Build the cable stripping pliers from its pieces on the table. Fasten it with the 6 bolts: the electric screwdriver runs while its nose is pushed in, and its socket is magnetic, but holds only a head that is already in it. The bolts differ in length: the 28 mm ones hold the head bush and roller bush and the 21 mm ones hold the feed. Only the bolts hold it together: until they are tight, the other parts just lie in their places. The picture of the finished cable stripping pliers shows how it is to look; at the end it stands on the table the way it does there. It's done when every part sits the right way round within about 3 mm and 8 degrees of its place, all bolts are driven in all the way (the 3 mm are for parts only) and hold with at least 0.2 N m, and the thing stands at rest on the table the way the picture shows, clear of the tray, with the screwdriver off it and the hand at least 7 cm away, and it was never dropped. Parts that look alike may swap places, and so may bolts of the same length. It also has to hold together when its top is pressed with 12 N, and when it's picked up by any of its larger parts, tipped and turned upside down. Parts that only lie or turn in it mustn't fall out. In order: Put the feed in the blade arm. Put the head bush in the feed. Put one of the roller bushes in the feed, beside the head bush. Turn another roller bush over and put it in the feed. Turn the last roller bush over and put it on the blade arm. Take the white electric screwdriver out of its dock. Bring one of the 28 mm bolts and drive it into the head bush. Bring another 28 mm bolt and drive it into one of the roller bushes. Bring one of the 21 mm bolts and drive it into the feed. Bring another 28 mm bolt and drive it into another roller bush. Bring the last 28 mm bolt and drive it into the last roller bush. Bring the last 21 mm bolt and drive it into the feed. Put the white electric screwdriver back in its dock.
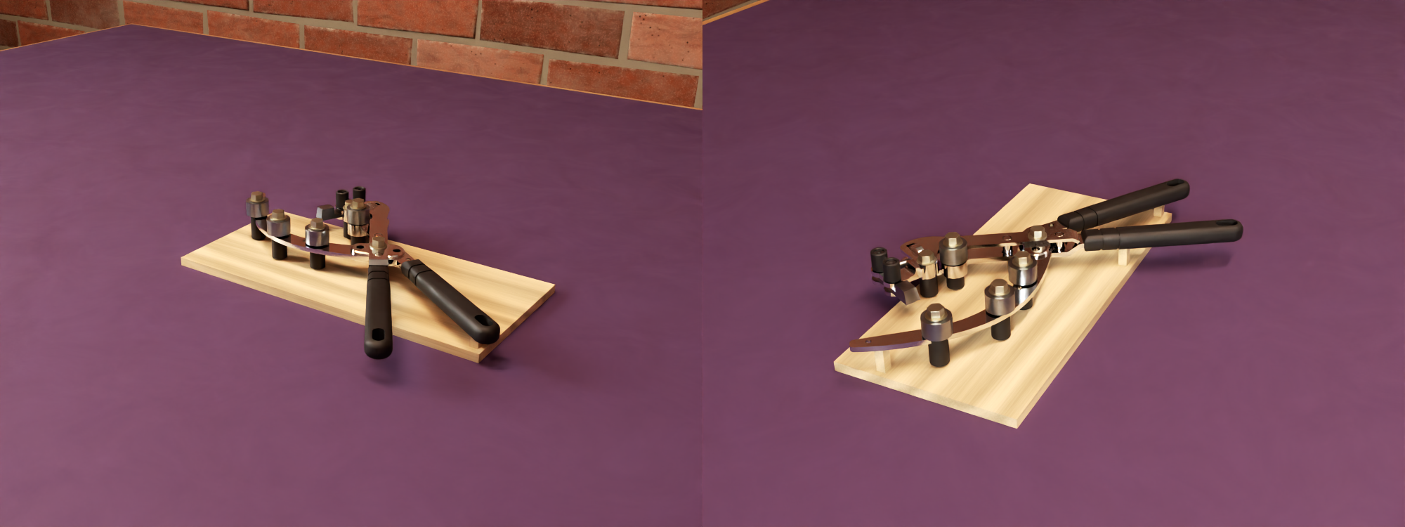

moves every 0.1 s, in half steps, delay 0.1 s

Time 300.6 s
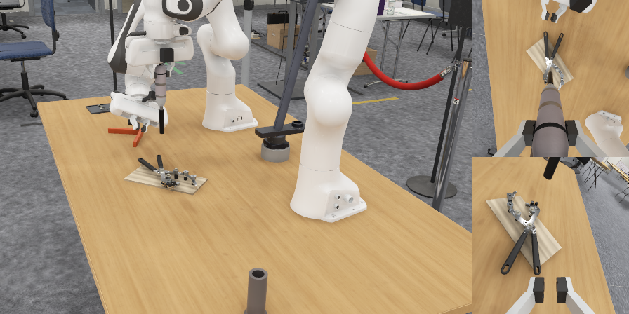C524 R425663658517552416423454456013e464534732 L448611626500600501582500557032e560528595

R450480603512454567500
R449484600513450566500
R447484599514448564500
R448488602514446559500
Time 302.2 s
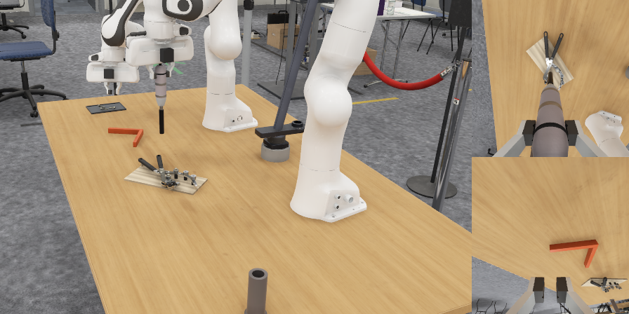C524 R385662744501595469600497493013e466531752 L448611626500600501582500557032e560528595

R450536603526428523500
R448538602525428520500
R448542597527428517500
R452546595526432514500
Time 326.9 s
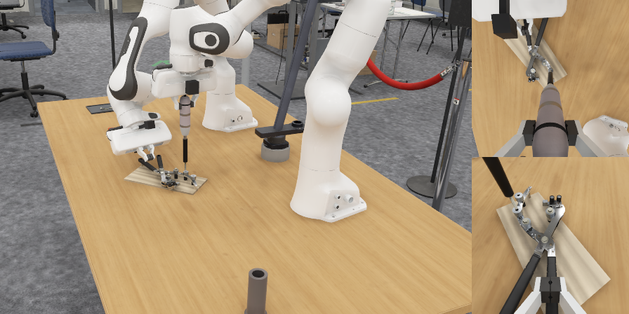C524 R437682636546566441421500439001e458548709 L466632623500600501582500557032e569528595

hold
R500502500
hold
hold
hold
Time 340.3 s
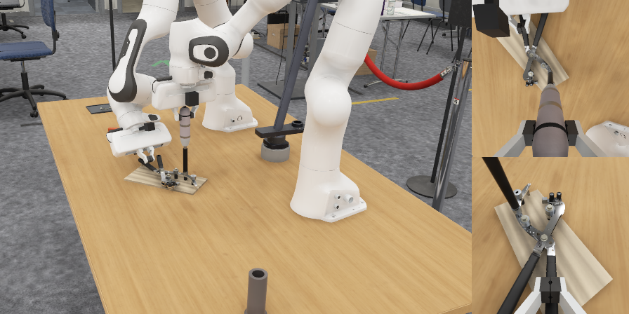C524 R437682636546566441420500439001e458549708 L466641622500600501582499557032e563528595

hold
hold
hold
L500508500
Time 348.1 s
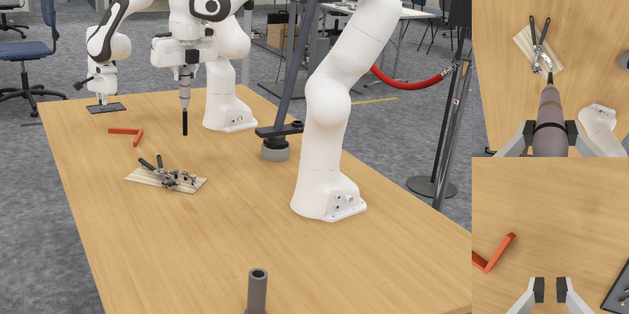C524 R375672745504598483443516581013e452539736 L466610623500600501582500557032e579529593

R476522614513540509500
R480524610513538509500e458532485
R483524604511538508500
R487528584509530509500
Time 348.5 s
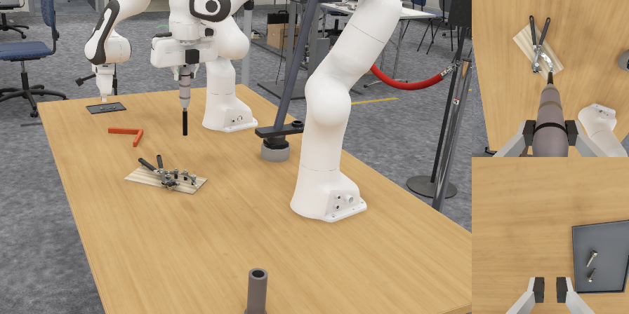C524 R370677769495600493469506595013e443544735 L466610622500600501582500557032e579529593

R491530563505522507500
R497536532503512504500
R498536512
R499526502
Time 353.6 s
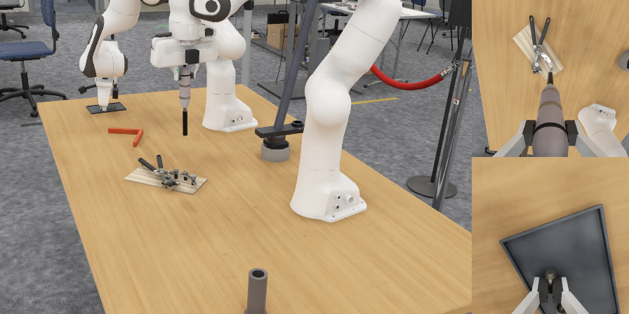C524 R367692783490599498486500599004e429556736 L466610623500600501582500557032e579529593

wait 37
R500500500
R500484500 L509498491
R501464498 L519498481
R507448488498496499500 L527498471e534508487
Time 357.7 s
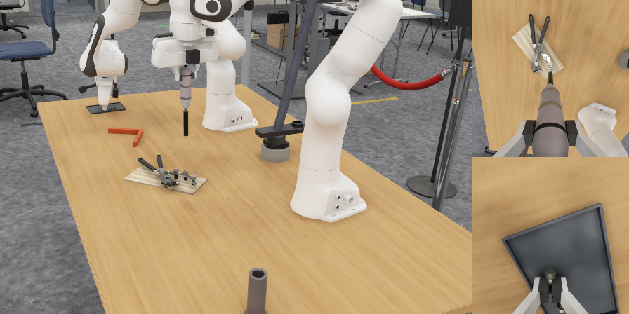C524 R367690782490599498486500599004e430556736 L467610621500600501582500557032e580529593

R517448473496492495500 L529500466
R532456449489484494500 L527500471502500501500
R547466428484476492500 L519500481
R559472411480470491500 L509502491
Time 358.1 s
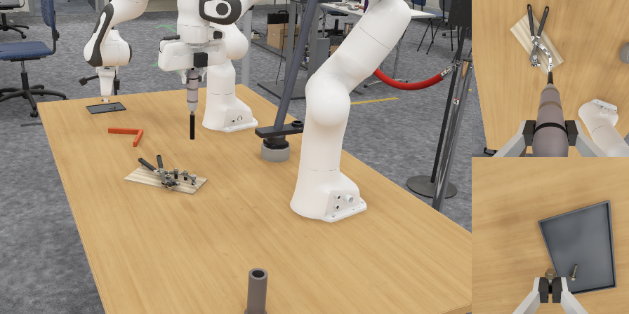C524 R372680775493599492478506597004e439547736 L472610615499600502582500557032e587531591

R564472405476468490500
R565474403475466491500 L500502500
R566478401474466493500
R567480400472466494500
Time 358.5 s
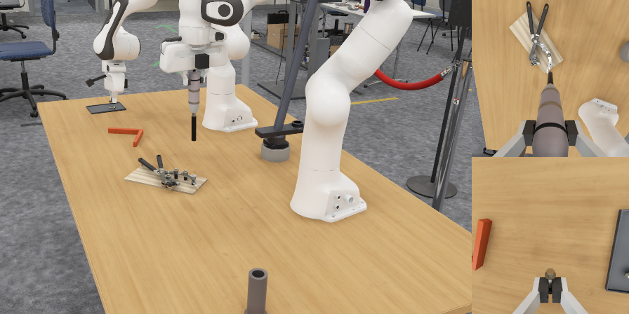C524 R385674755501597476456523587004e452537741 L473611614499600502582500557032e588532591

R566480401471468496500
R563480402470468497500
R562482404471468498500
R563482402470470500500
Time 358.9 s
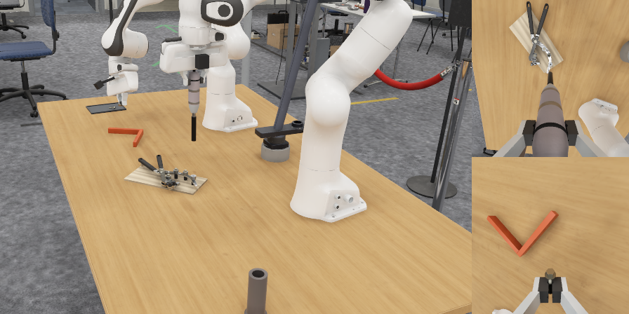C524 R398670734511590458438539568004e462532746 L473611614499600502582500557032e588532591

R566482401468470501500
R567484400467470503500
R567484400466472505500
R569486401466474505500
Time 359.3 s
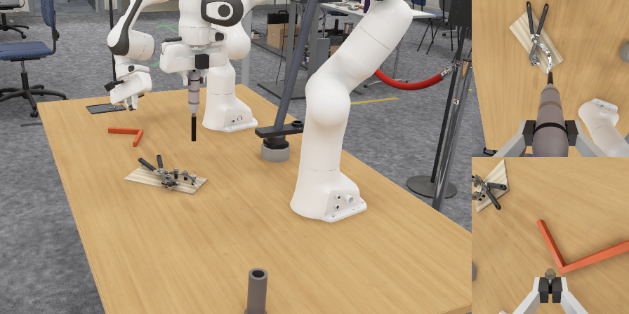C524 R411667713520580443425550543004e468531747 L473611614499600502582500557032e588532591

R567486400465474506500
R567488400464476508500
R566490401464478508500
R566492401463478510500
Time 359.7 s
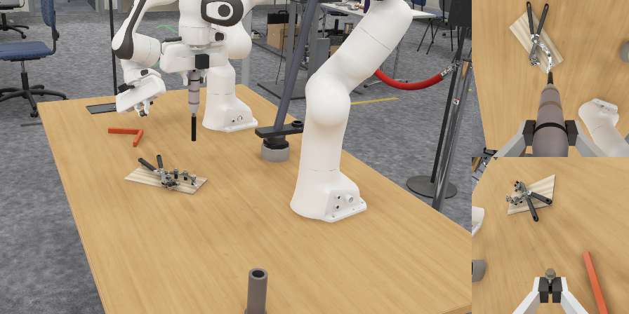C524 R425664692527565429416552516004e470530745 L473611615499600502582500557032e588532591

R566494401462480512500
R566496401462482512500
R564498400462484512500
R564498400461484513500
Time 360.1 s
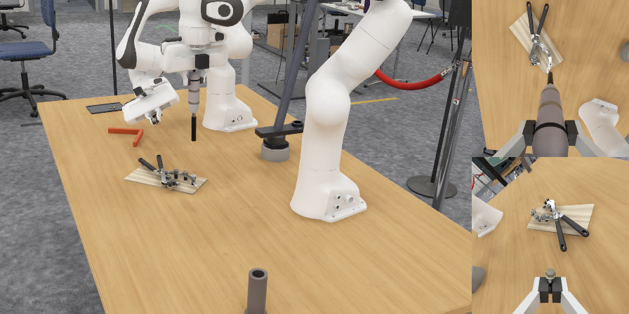C524 R438663672534549419411545490004e469532737 L473611614499600502582500557032e588532591

R566498401461486513500
R566498401460488515500
R567502400460490515500e493532428
R565504399458492514500
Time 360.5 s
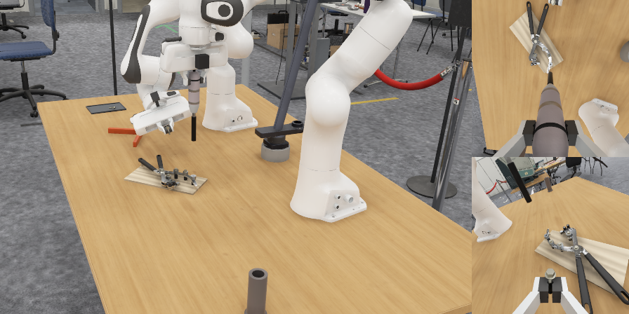C524 R451663651538530412409529470004e466536725 L473611614499600502582500557032e588532591

R564506400460494515500
R562508404460496515500
R560508408463498514500
R551506416475498509500
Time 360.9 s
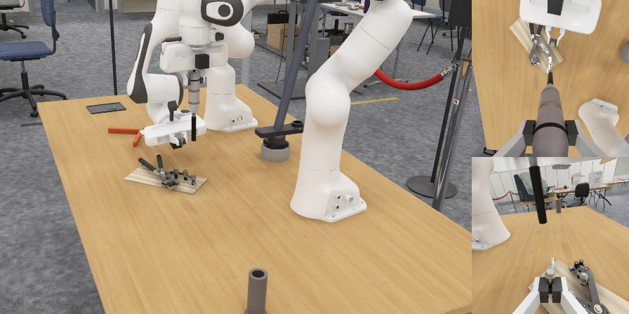C524 R464664630541509409409508460004e465544710 L473611615499600502582500557032e588532591

R539504426486500506500e513528459
R529502441
R521502457497502501500
R509500475
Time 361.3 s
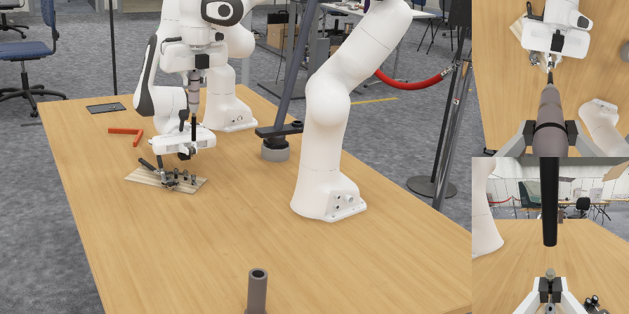C524 R472665616541502409409501459004e466551701 L473611615499600502582500557032e588532591

hold
hold
R500500500
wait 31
L498508499
L498520499
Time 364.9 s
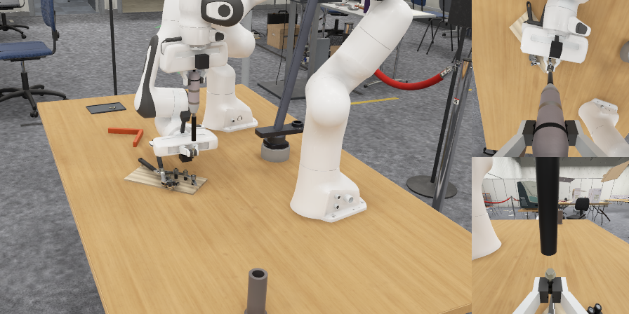C524 R473665614541502409409501459004e467551700 L473611614499600502582500557032e588532591

L499526497
L500522500
L500516500
L500512500
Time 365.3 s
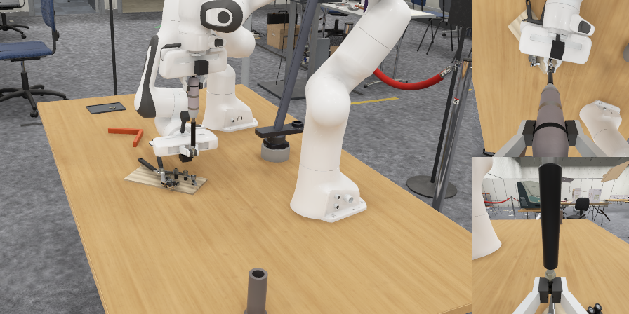C524 R473665614541502409409501459004e467551700 L473616614499600502582500557032e586531591

L500508500
L500508500
L500510500
L500512500
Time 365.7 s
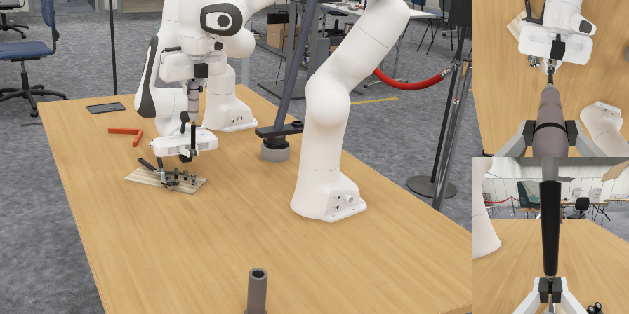C524 R473665614541502409409501459004e467552700 L473618614499600502582499557032e586531591

L501512498
L503514499
hold
hold
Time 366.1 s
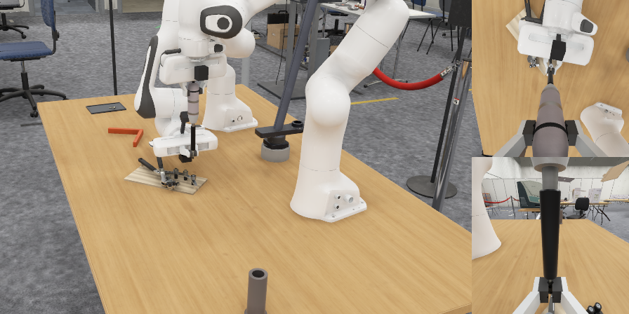C524 R473665614541502409409501459000e466552700 L473619614499600503582499557031e585531591

L500498500
L500496500
L500496500
hold
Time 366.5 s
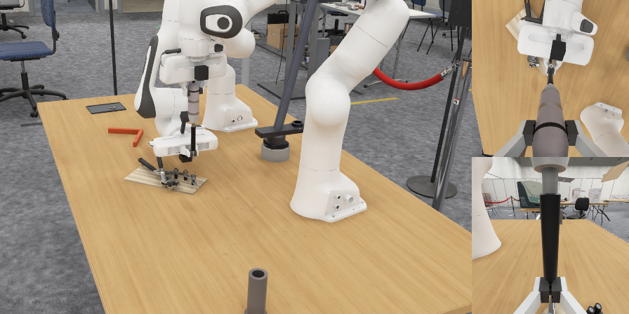C524 R473665614541502409409501459003e467552700 L473619614499600502582500557032e585531591

hold
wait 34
R500500500500500500520
hold
hold
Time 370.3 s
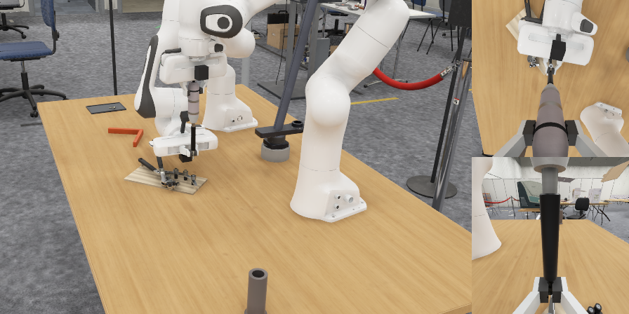C524 R473665614541502409409501459008e467552700 L473619614499600502582500557032e585531591

hold
R499500502
R492500514
R484500530502500501482
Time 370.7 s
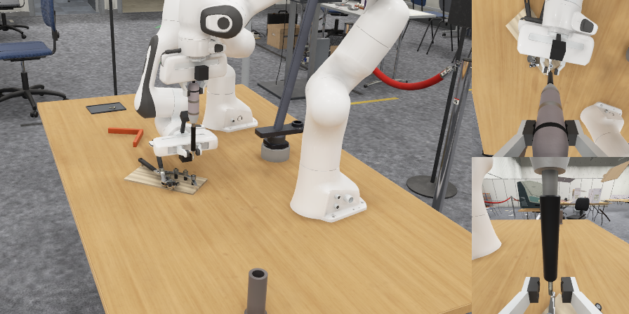C524 R473665614541502409409501459024e467551700 L473619614499600502582500557032e585531591

R470506543511500506500
R459510546523500512500
R447518540542498520500
R439524533557498526500 L500500500
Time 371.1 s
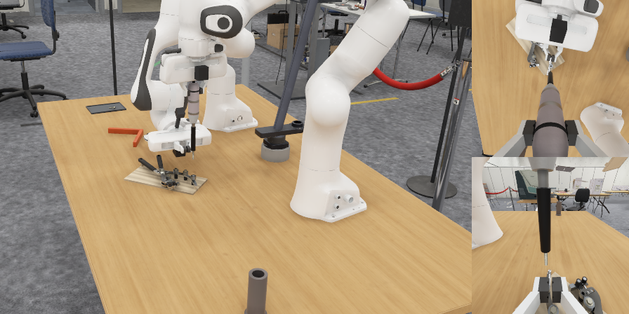C524 R466666623540515410409500459001e466548705 L473619614499600502582500557032e585531591

R433528528565498530500 L499516502
R430530529566500533500 L500534504
R437526525559500529500 L502544505
R449522520548502525500 L500542504
